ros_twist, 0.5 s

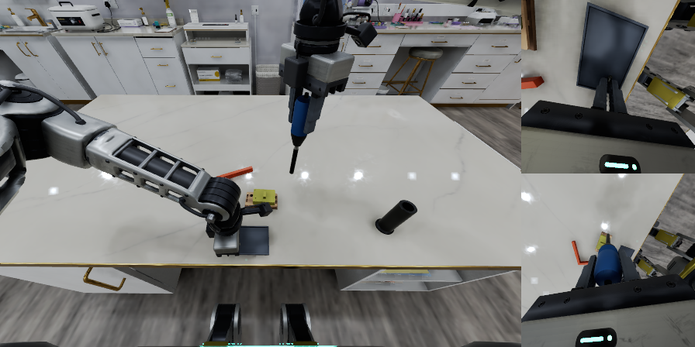R 431 -82 1051, 0 0 -100, -85 -53 0, 37. L 289 71 777, 0 0 -100, -100 -6 0, 6. Base. Head 0 48. Camera 119 0 1240, 67 0 -74, 0 -100 0

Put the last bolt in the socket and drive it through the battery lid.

right_twist: {linear: {x: 0.000, y: 0.000, z: 0.000}, angular: {x: 0.00, y: 0.00, z: 0.00}}
right_gripper: {position: 0.027}
left_twist: {linear: {x: 0.001, y: 0.000, z: -0.006}, angular: {x: -0.02, y: 0.00, z: 0.00}}
left_gripper: {position: 0.000}
cmd_vel: {linear: {x: 0.000, y: 0.000}, angular: {z: 0.000}}
head: {pan: 0.00, tilt: 0.00}
